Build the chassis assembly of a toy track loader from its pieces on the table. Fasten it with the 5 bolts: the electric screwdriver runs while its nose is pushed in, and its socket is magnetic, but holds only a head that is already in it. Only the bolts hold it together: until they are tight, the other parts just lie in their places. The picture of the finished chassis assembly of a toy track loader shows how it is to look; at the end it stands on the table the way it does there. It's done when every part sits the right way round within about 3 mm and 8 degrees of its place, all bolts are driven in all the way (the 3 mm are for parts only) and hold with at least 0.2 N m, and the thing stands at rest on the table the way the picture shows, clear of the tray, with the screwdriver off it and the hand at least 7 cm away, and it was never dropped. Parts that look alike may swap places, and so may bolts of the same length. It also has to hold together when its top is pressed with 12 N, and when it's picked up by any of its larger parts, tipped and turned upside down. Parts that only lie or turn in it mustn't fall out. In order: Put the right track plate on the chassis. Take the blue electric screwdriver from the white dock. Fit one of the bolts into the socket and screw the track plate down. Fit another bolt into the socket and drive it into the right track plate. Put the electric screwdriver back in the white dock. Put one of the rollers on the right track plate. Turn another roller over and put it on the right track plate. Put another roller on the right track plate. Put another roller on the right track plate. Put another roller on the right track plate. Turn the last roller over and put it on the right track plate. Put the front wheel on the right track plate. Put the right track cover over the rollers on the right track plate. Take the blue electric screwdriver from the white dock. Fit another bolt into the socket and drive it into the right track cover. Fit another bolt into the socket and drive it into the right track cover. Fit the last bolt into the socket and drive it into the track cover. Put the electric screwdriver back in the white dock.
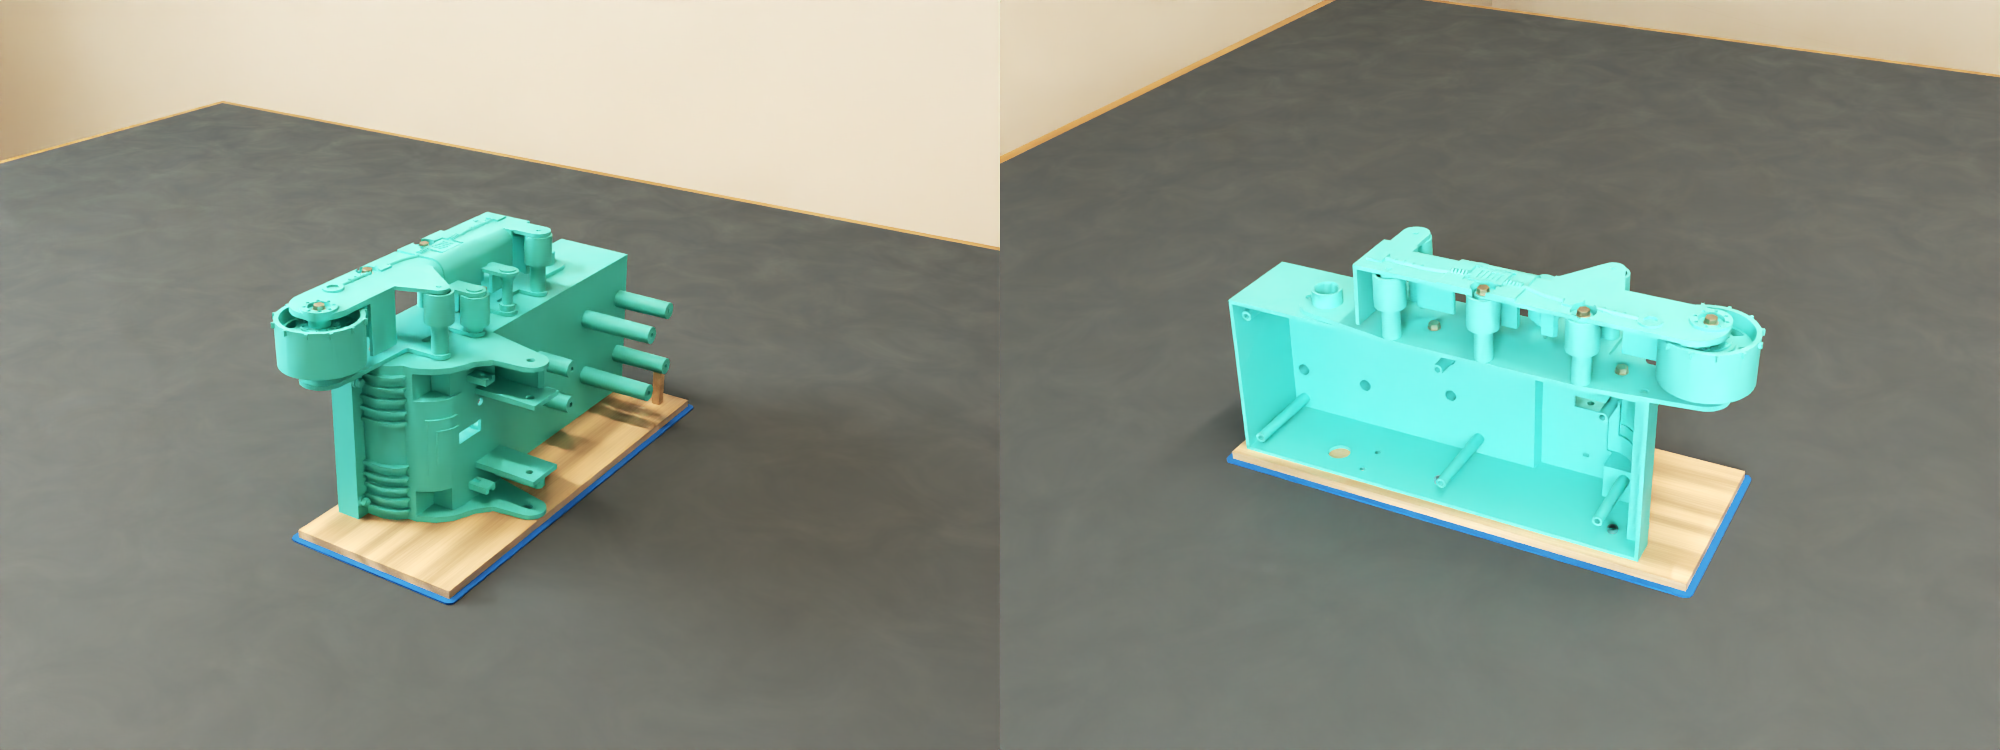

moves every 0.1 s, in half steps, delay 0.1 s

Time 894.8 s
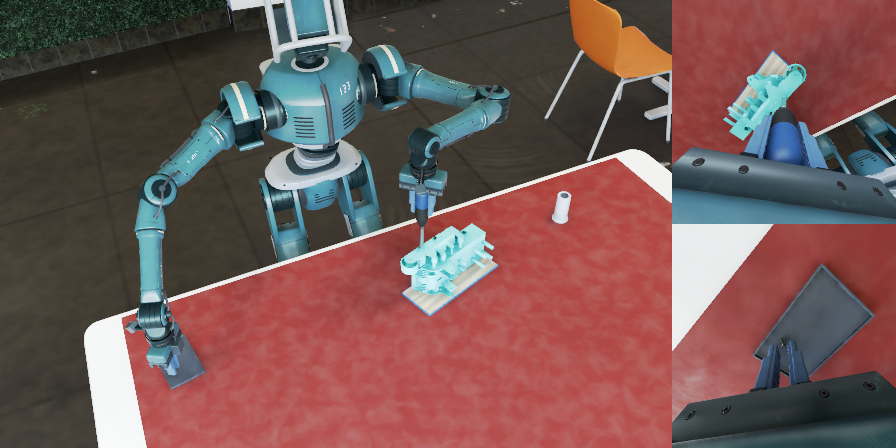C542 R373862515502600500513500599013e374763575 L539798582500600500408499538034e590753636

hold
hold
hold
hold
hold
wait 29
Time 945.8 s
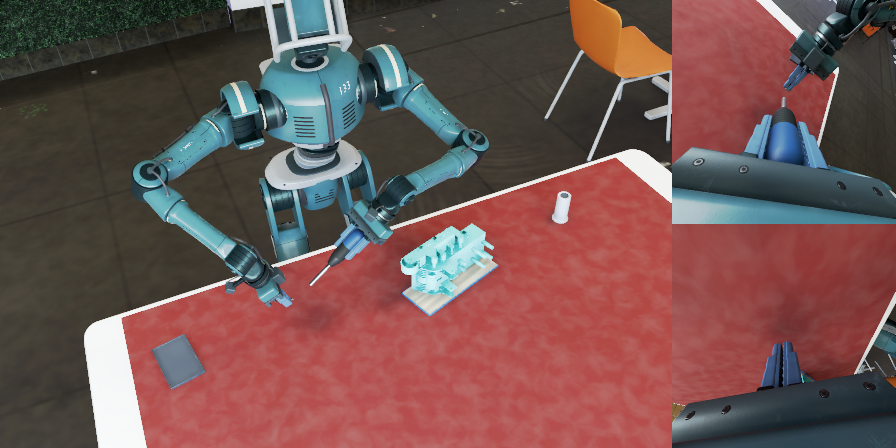C542 R451836547544589516466500594002e372754577 L485807559429565473442467575034e576782629

R530488512499496496500
R513494505
R505498503500500498500
R502498502
R502498502
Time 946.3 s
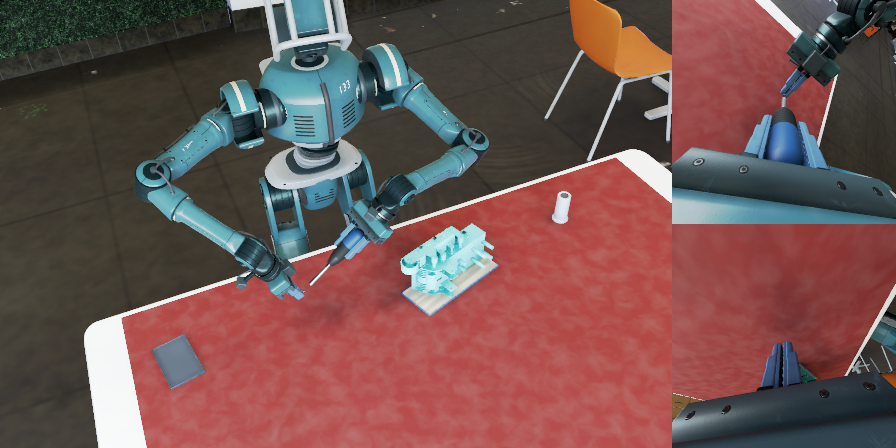C542 R457833550546587517464501593002e374752575 L485807559429565473442468575034e576781629

hold
hold
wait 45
R504496503
R511492506
R515488509
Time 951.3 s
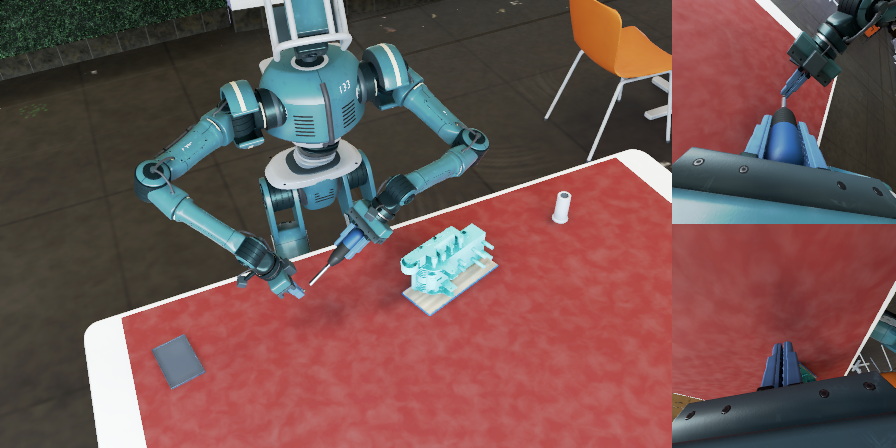C542 R458833550546587517464501593002e374752575 L485807559429565473442468575034e576781629

R513488507
R509490504
R507492504
R507492504
R505494503
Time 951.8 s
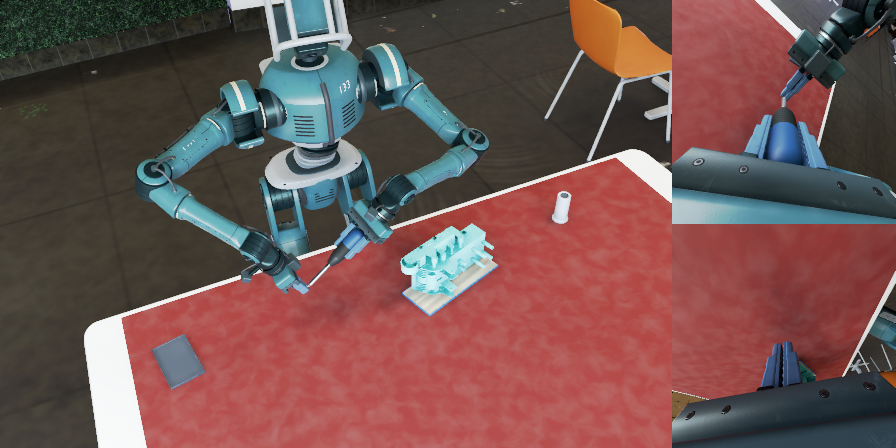C542 R460830552546587517464501593002e375751574 L485807559429565473442468575034e576781629

hold
R504498501
hold
hold
hold
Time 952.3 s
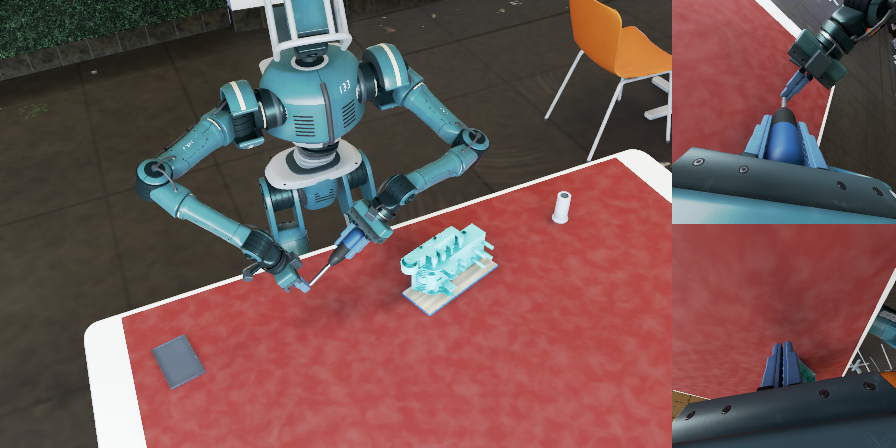C542 R461829552546587517464501593002e376751574 L485807559429565473442468575034e576781629

R502498498
hold
R500498500
R500500502505494503500
R500500502515486507500
R500500500509490504500
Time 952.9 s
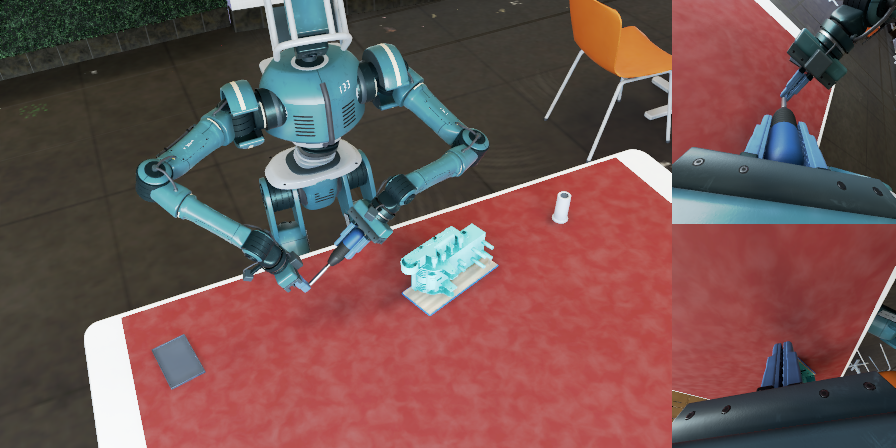C542 R462829552545587519462500593002e376751573 L485807559429565473442468575034e576781629

R500500500493506496500 L502500500500502502500
R500500502479518492500
R498500502477522491500 L498498502500500500500
R500498500483516493500
R500498500493508496500
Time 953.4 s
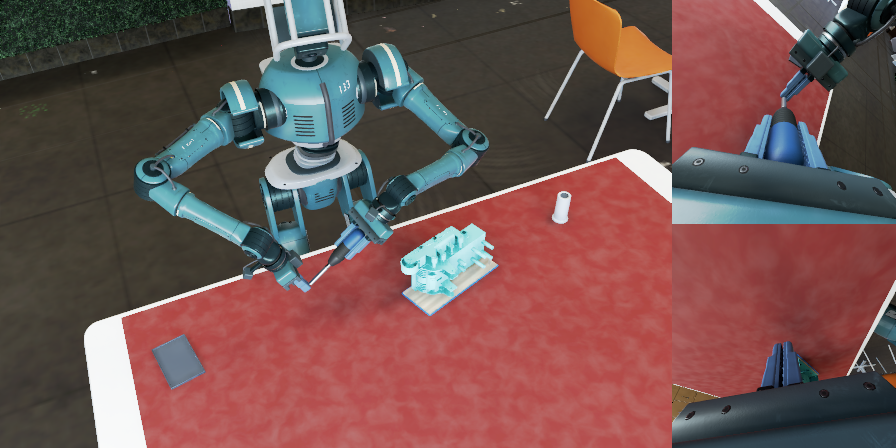C542 R462829552549587508470509595002e373750576 L485807559429565473442467575034e575781629

hold
hold
R502500500
hold
hold
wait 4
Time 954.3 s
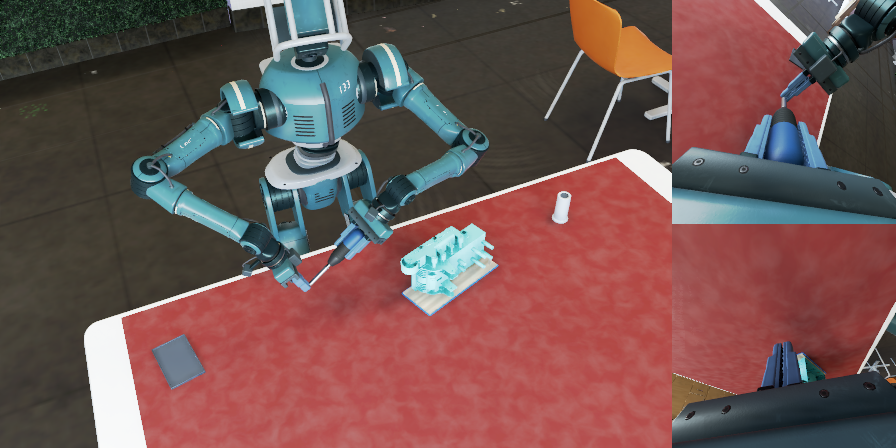C542 R462829552549587505471510595001e373750576 L485807559429565473442468575034e576781629

hold
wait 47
R500502500500500500514
R500502500500500500508
hold
hold
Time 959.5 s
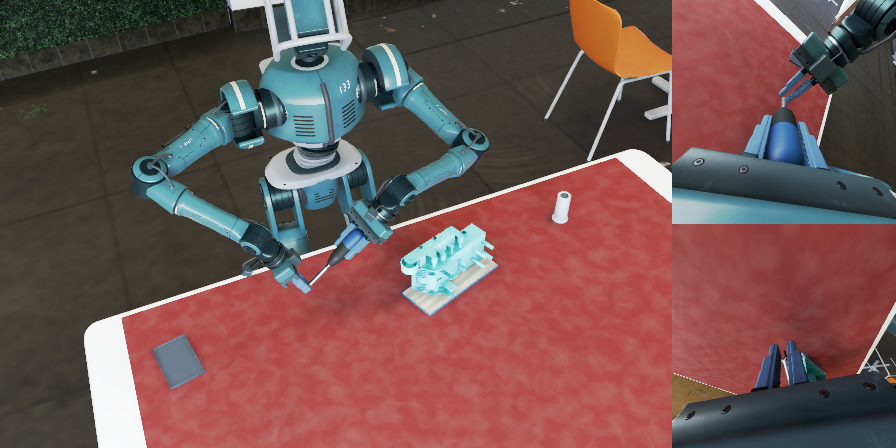C542 R462829552550587506471510595010e373750576 L485807559429565473442467575034e576781629

R498496500 L504496501500500500500
R496492499 L509492504500500498500
R490488500497494504500 L525482507504500491500
R482486500492486509500 L545472511508500479500
R471488500487476514500 L564462517512500468500
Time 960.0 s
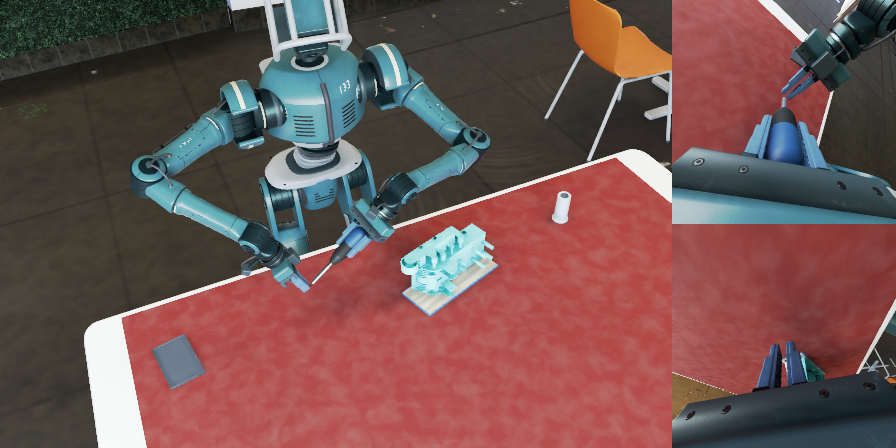C542 R460828552548588506468511594009e371749577 L488805560432569475441469574034e578777628

R463498501484464519500 L581452522517500456500
R461506500481456525500 L591446524521500447500
R461514502480450529500e512484492 L597446525521500443500
R459518502482448529500 L599454526521500445500
R459518500486446530500 L598464521521500447500
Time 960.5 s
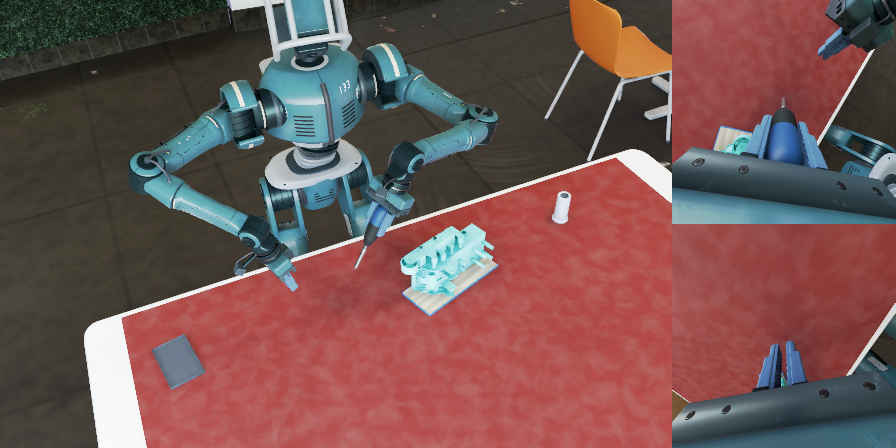C542 R451828552530595505438515577009e372747576 L509794566464592486431483570034e580759625

R463518501488450528500 L586480517517500454500
R469518502491454527500 L569500514513500466500
R475514503494464521500 L545512511509500477500
R484508501497476514500 L521516506
R492504500498488508500 L505512503
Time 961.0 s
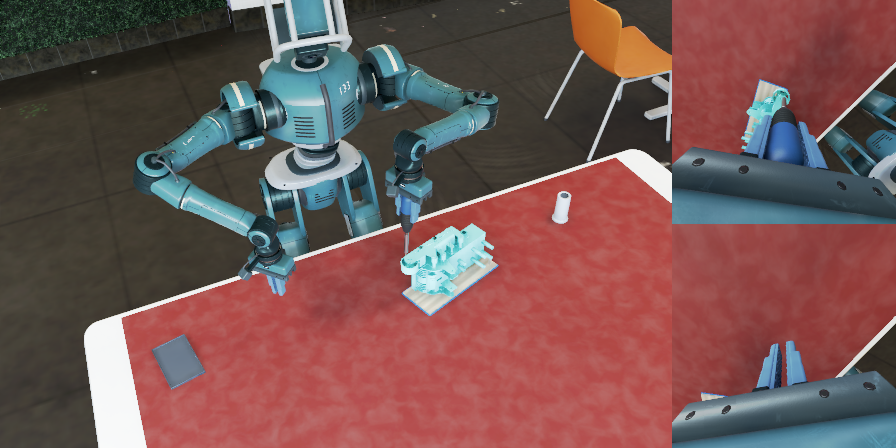C542 R441833551503600503409502541009e377745573 L529791570499600500428499569034e580749625

L502508502
R500500502500498500500 L500504500
hold
L498500500
L500500500
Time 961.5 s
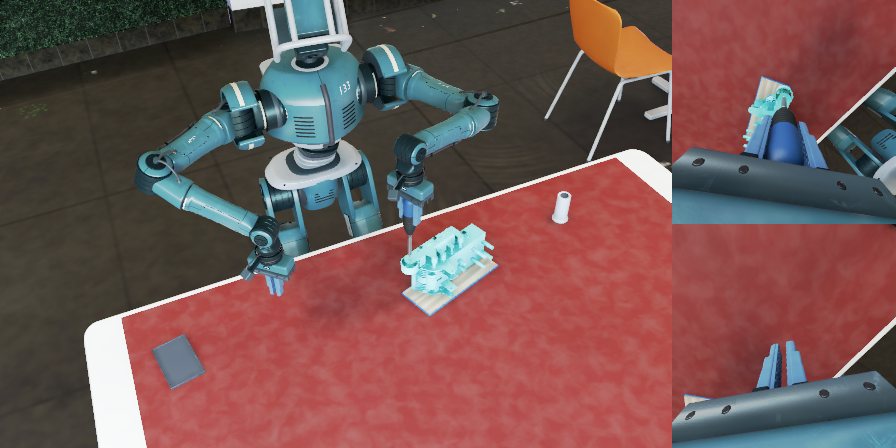C542 R440833551501600502407500537009e377745573 L530793571499600500428500569034e580750625

L500500500500500498500
hold
hold
hold
hold
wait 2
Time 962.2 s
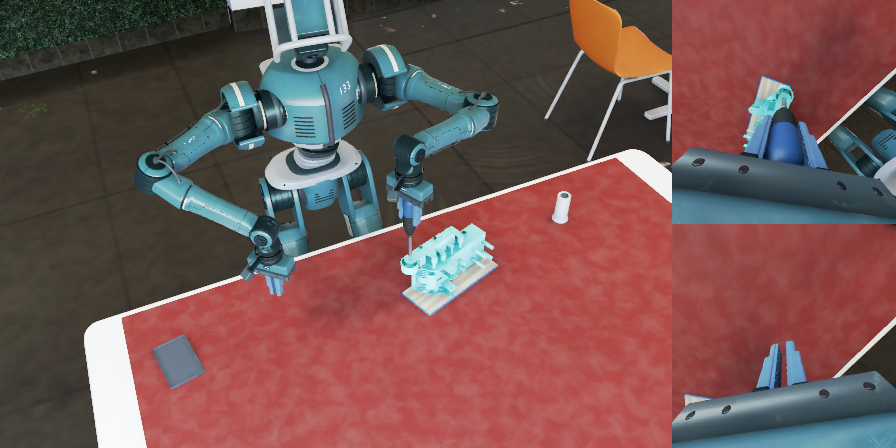C542 R440833551501600502407500537009e377745573 L530793571500600500428500569034e580750625

hold
hold
hold
hold
hold
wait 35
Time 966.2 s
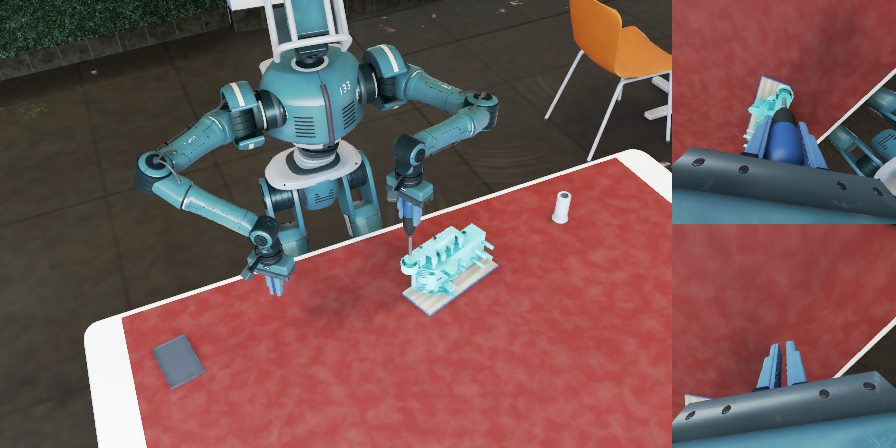C542 R440833551501600502407500537009e377745573 L530793571500600500428500569034e580750625

hold
hold
hold
hold
hold
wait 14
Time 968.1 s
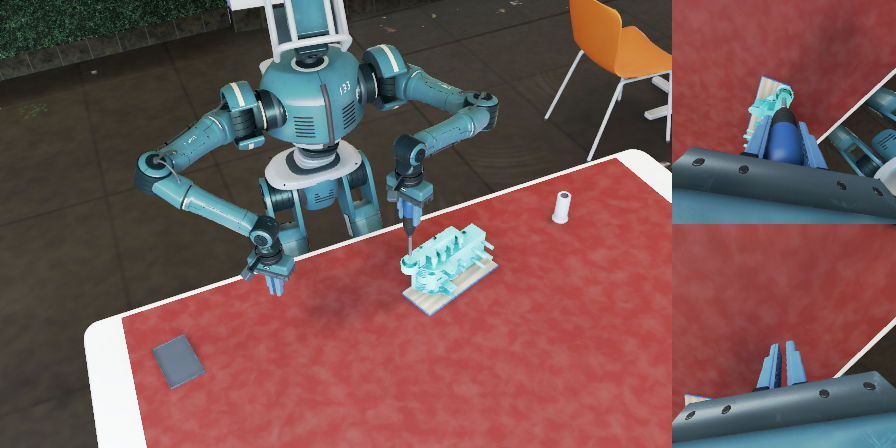C542 R440833551501600502407500537009e377745573 L530793571500600500428500569034e580750625

hold
L500504500
L502508500
L502510502
L500508502
L500506500
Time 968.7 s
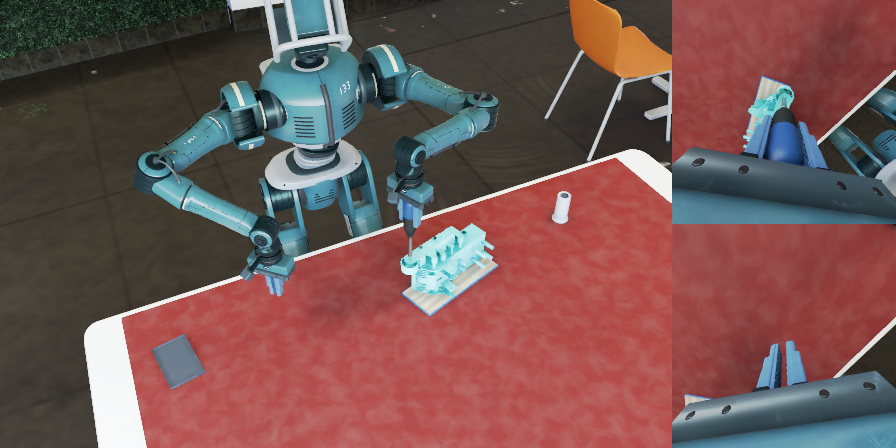C542 R440833551501600502407500537009e377745573 L530795571500600500428500569034e580751625

L500504500
L500504500
hold
L500500500
hold
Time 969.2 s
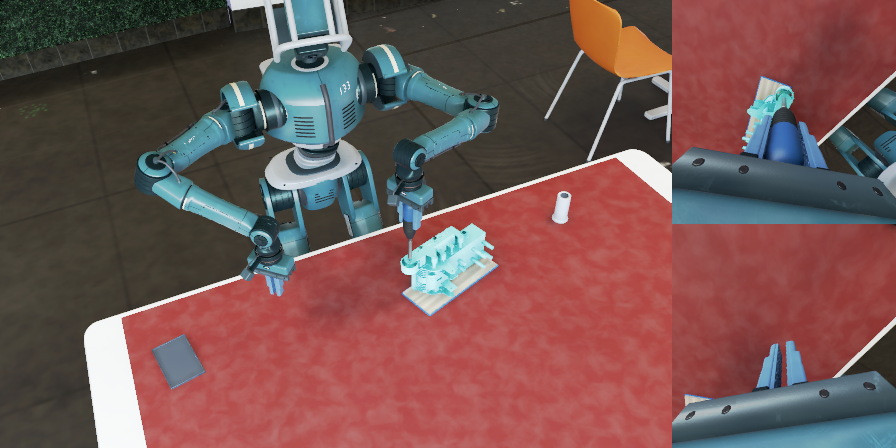C542 R440833551501600502407500537009e377745573 L530797571500600500428500569034e580751625

hold
hold
L500500500
L500502500
hold
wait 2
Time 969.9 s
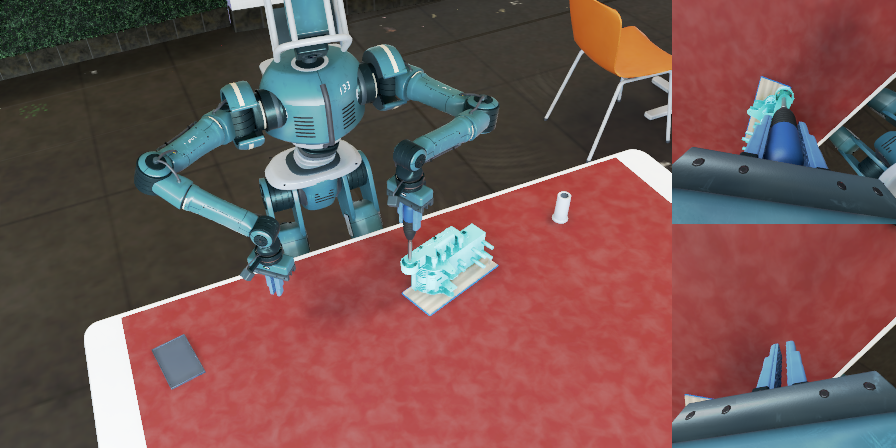C542 R440833551501600502407500537009e377745573 L530797571500600500428500569034e580752625

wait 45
L500500500
L500506500
L500510500
L500512500
L500514500
hold
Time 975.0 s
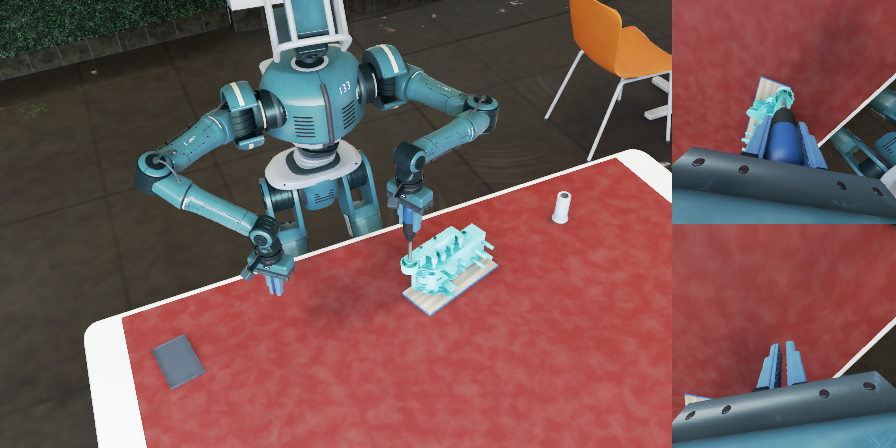C542 R440833551501600502407500537009e377745573 L530799571500600500428500569034e580753625

L500510500
L500510500
L500512500
hold
hold
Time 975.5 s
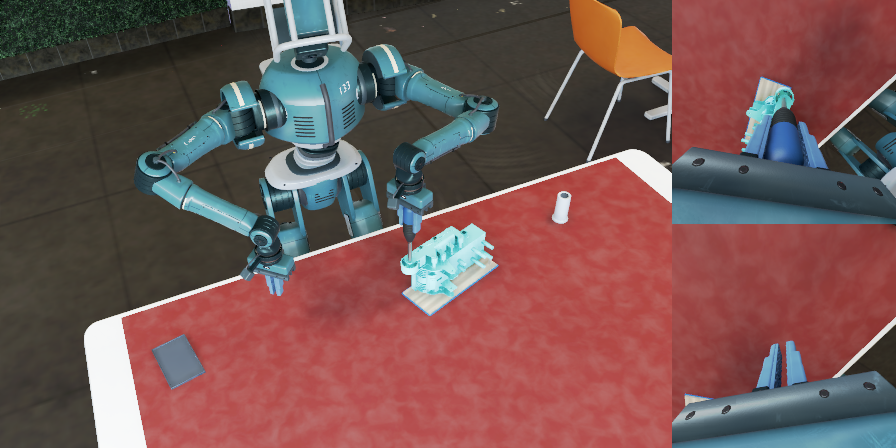C542 R440833551501600502407500537009e377745573 L530799571500600500428500569034e580753625

R500500498
L500512500
hold
hold
hold
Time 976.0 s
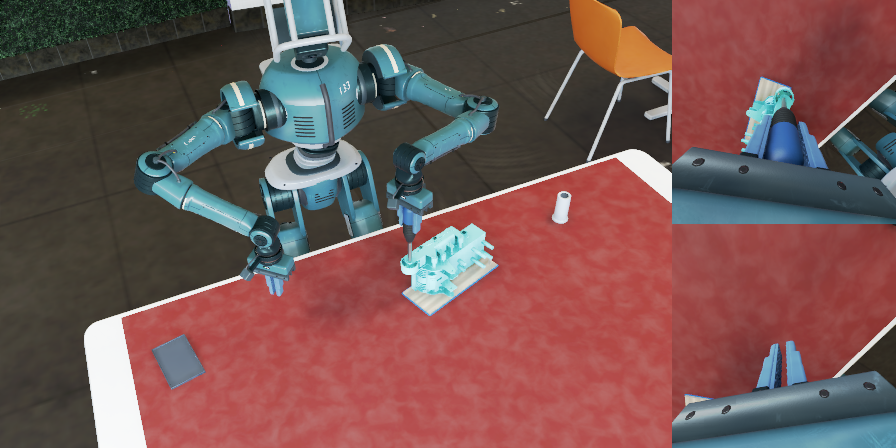C542 R440833551501600502407500537009e377745573 L530800571500600500428500569034e580753625

L500512500
hold
hold
L500512500
hold
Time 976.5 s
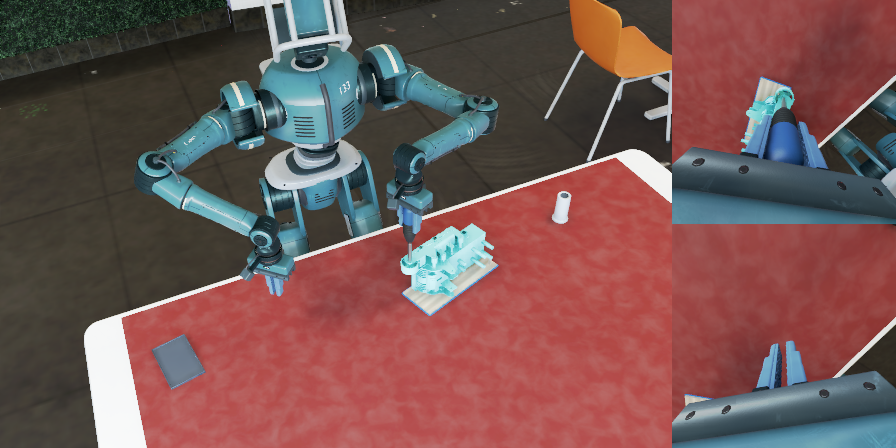C542 R440833551501600502407500537009e377745573 L530800571500600500428500569034e580753625

hold
L500512500
hold
L500512500
hold
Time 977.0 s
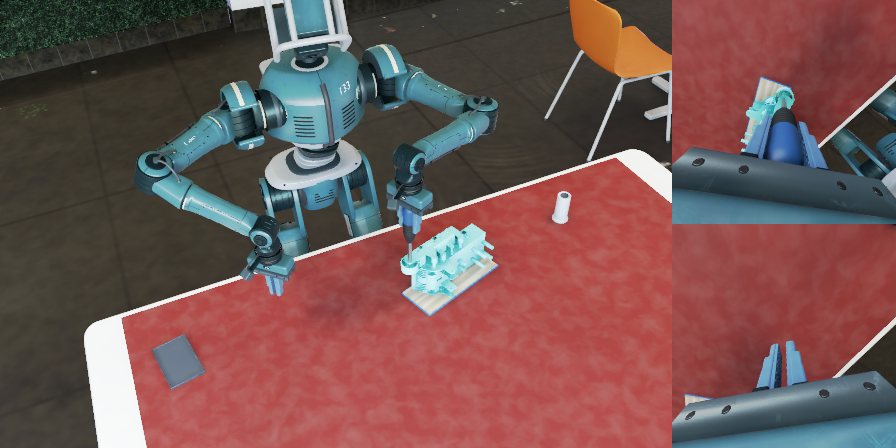C542 R440833551501600502407500537009e377745573 L530800571500600500428500569034e580753625

L500512500
hold
L500512500
hold
L500512500
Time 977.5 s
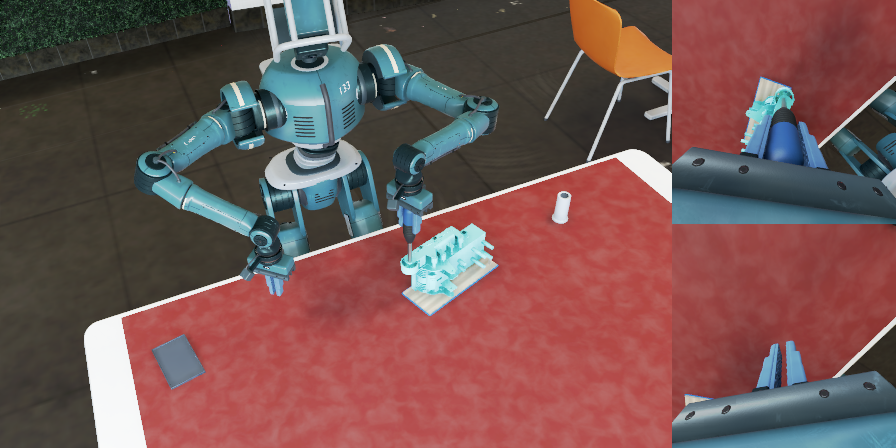C542 R440833551501600502407500537009e377745573 L530800571501600500428500569034e580753625

hold
L500514500
hold
L500512500
hold
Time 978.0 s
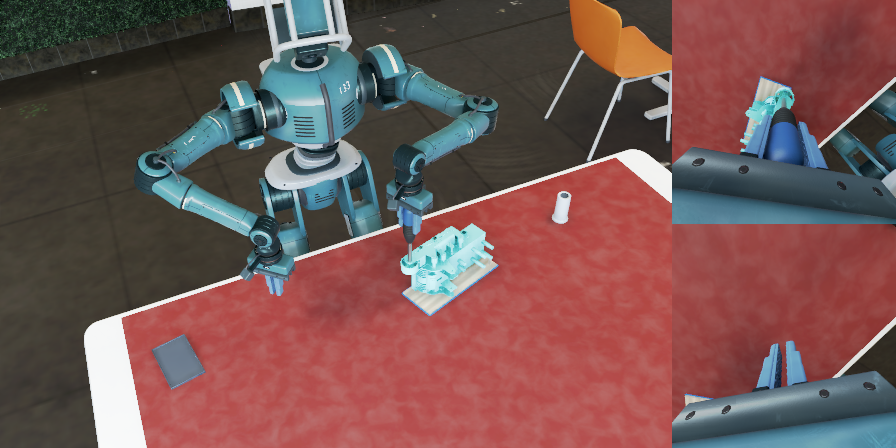C542 R440833551501600502407500537009e377745573 L530800571500600500427500568034e580753625

hold
hold
hold
Re504492499 Le500528502
hold
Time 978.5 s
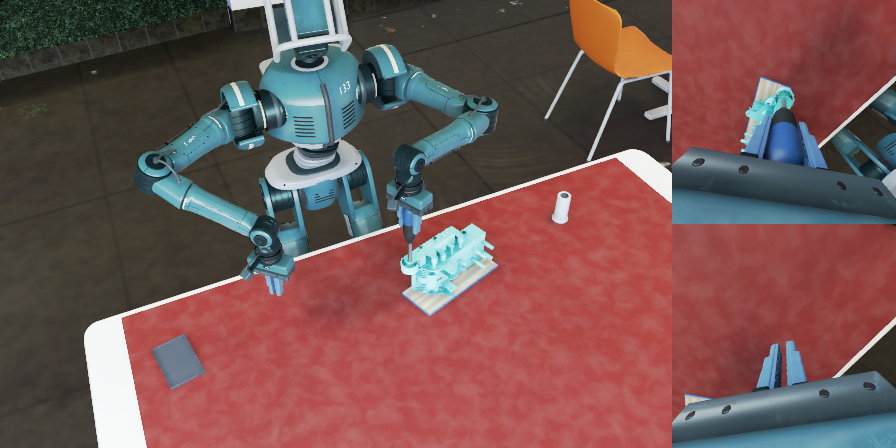C542 R440833551501600502407500537009e377745573 L530800571500600500428500569034e580753625

hold
hold
hold
hold
hold
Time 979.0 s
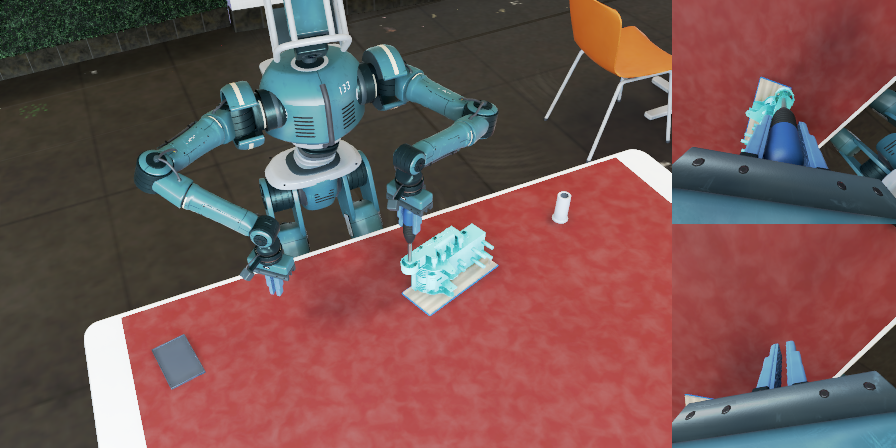C542 R440833551501600502407500537009e378744573 L530800571500600500428500569034e580756625

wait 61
E505500
E527500
E558500
E587500
E600500
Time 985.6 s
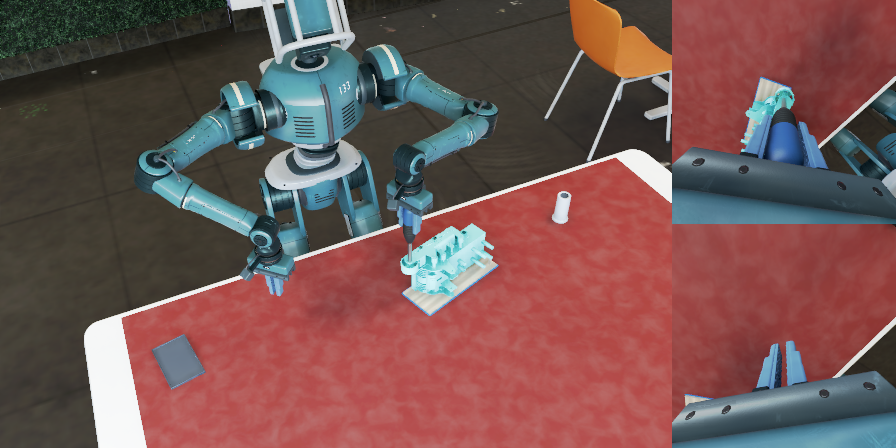C542 R440833551501600502407500537009e378744573 L530800571500600500428500569034e580756625

E592500
E564500
hold
hold
hold
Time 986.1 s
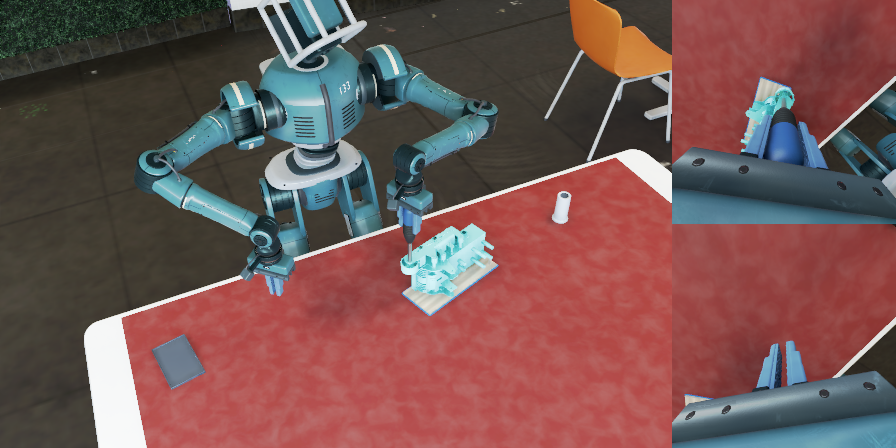C542 R440833551501600502407500537009e378744573 L530800571500600500428500569034e580756625

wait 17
L500510500
L500504500
L500492500
L500478500
L507468504
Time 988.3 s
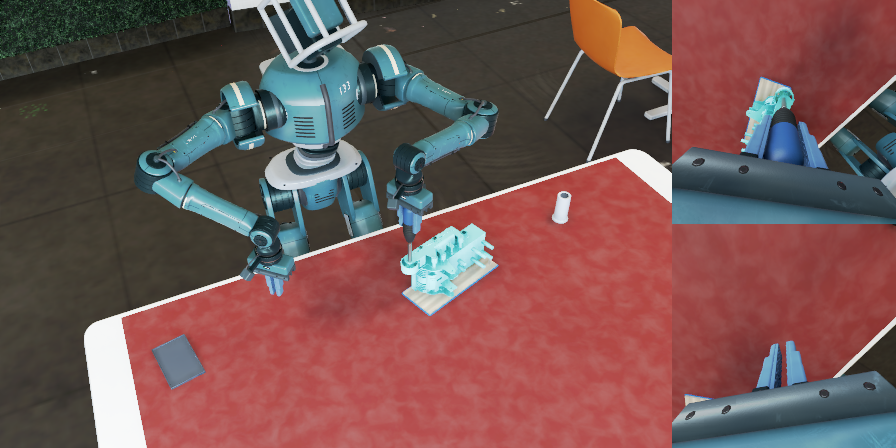C542 R440833551501600502407500537009e378744573 L530799571500600500428500569034e580755625

L516456512500498500500e514464515
Re500500500 L534460525
L556468536500496500500e541472547
Re497508503 L575480547502496501500
L587482552500494500500e555488577
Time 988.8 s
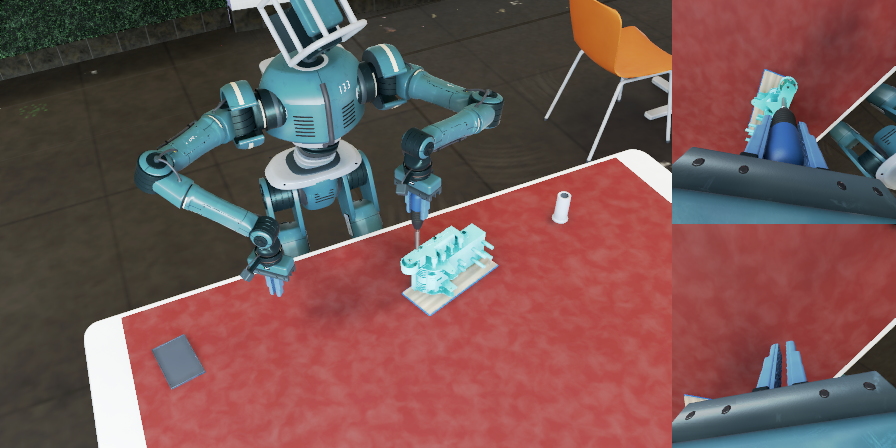C542 R440833551501600503407500537009e378744573 L537791575500600501427500568034e585750630

Re499508502 L595496559501494498500
L597492556500494500500e547496589
Re499508502 L594500556502494501500
L594498553500494500500e533498590
L592504556501494498500
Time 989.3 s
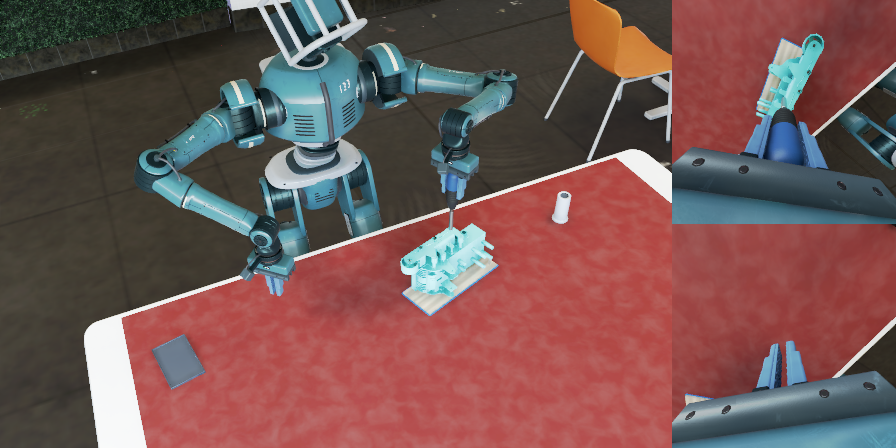C542 R440833551501600502407500537009e378744573 L564789591499600500423499563034e600751657

L594500556
L596506557500494500500
L594506556500494500500
L592506556501494498500
L590508555501494498500
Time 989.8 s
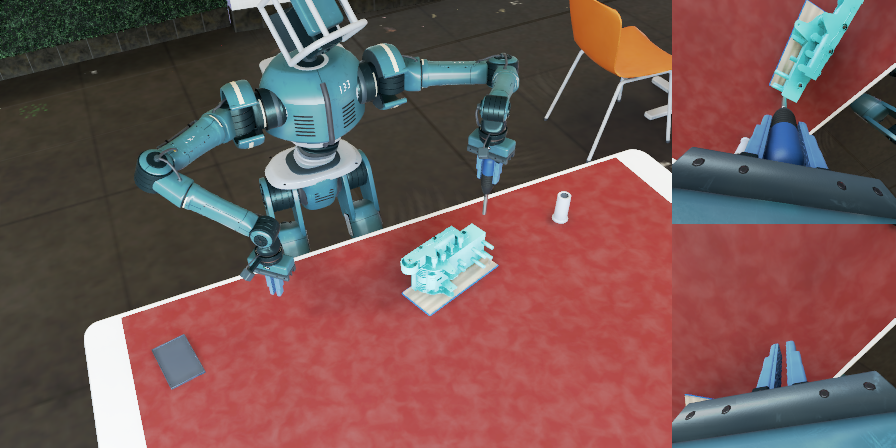C542 R440833551501600502407500537009e378743573 L586790605500600500420500560034e603751676

L594510553500494500500
L594512553500494500500
L594514556500494500500
L593516557501494498500
L592520556501494498500
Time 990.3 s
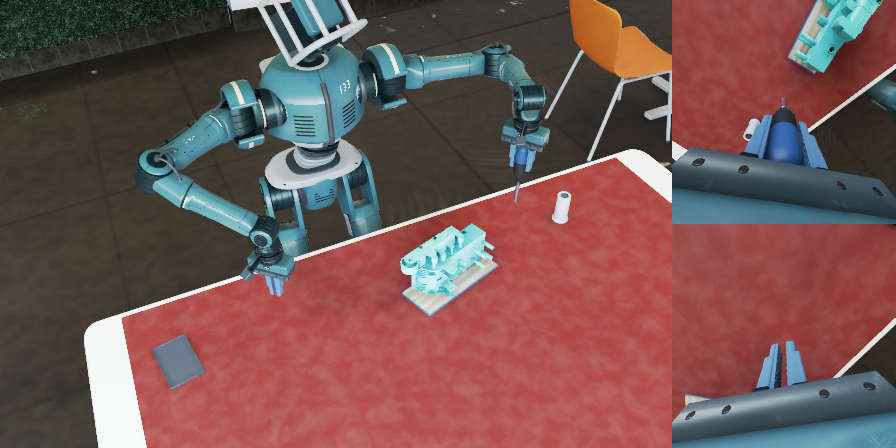C542 R440833551501600502407500537009e378743573 L611794619499600501417499556034e602751692

L594522553500494500500
L593526552500494500500
L593526552501494498500
L590528549500494497500
L582532545498496499500
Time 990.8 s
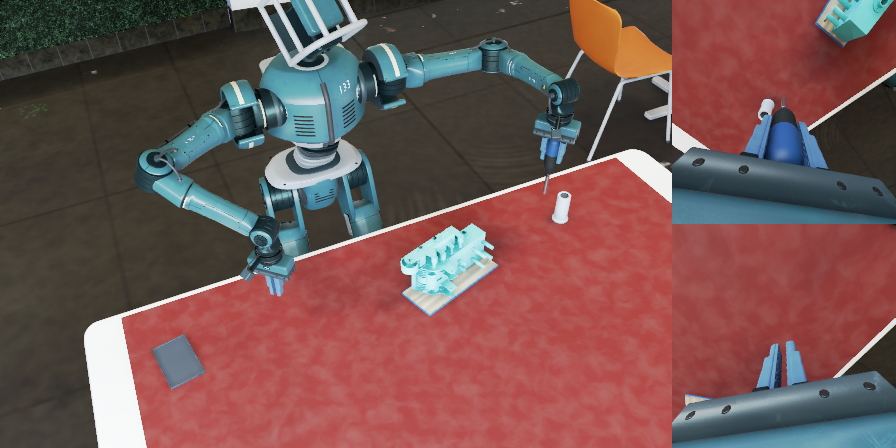C542 R440833551501600502407500537009e378743573 L638801635499600501414499551034e601752699

L568538541500496500500
L549536529
L530530518501498498500
L512520508
L500510503
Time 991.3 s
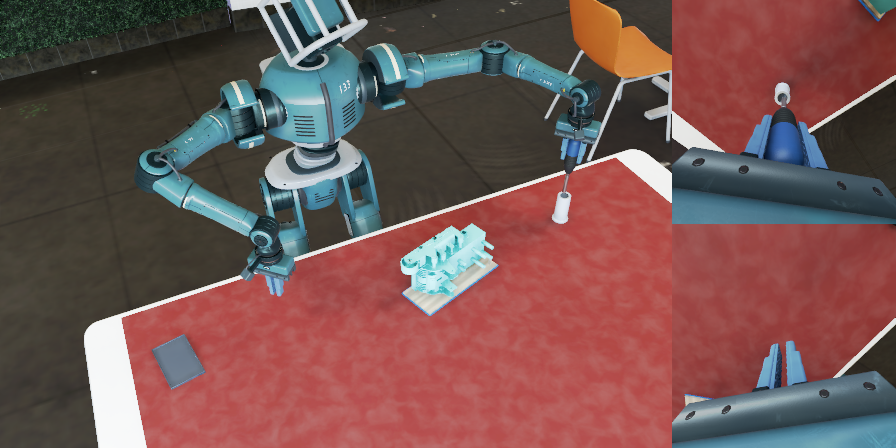C542 R440833551501600502407500537009e378743573 L651810643499600501412499548034e601753697

L497502500
hold
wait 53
L500500500
L498504499
L500516497
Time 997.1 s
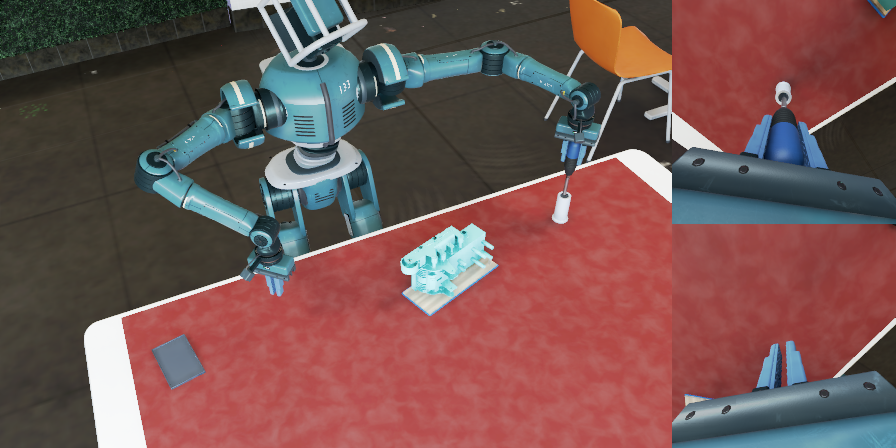C542 R440833551501600502407500537009e378743573 L652812644499600501412499548034e601753697

L500530497
L500548500
L500558500
L498560499
L498556499
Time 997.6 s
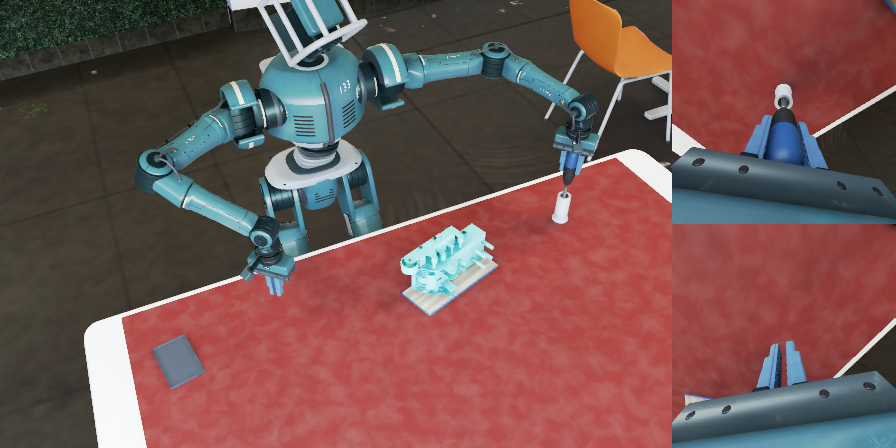C542 R440833551501600502407500537009e378743573 L652823643499600502412499548034e601755695

L497544500
L499532502
L500520500
L500514500
L500508500
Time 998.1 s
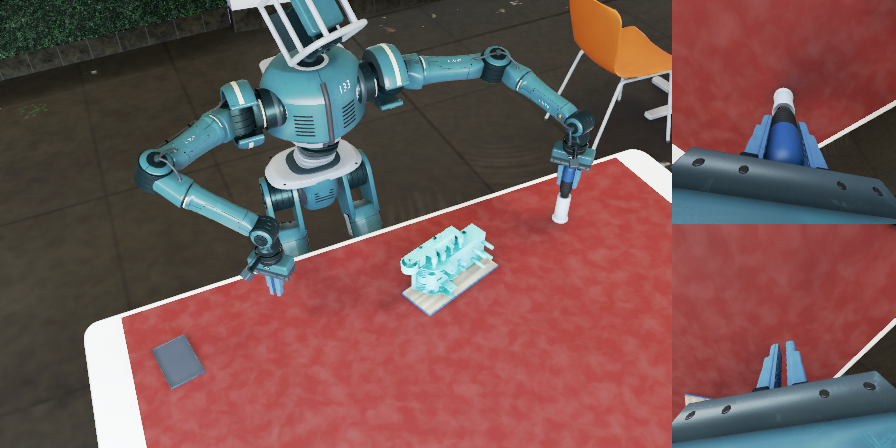C542 R440833551501600502407500537009e378743573 L652833643499600501412499548034e601757694

hold
L500500500
hold
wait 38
L500502500500500500520
hold
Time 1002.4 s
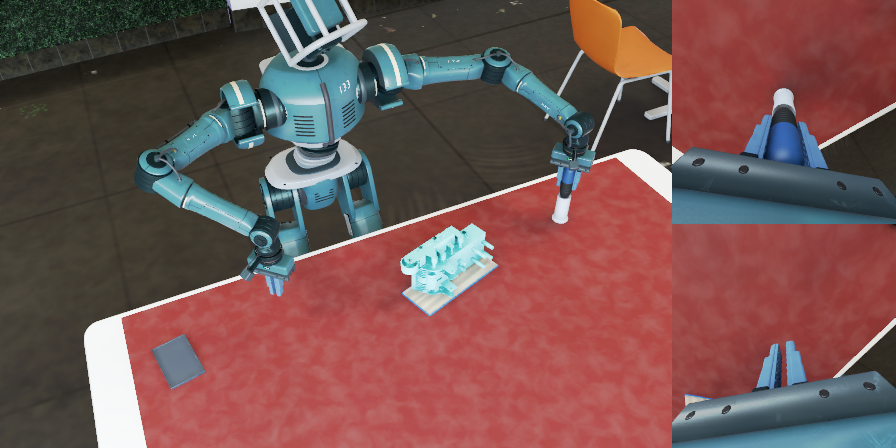C542 R440833551501600502407500537009e378743573 L652834643499600501412499548035e602757693

hold
hold
hold
L500492500
L500480500
L500460497
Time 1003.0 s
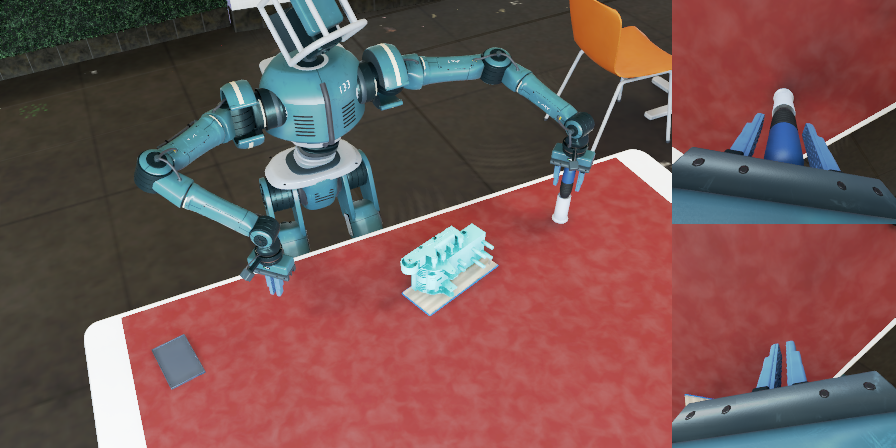C542 R440833551501600502407500537009e378743573 L652834643499600502412499548054e602757694

L500444497
L500428497
L500422497
L501428498
L502440501
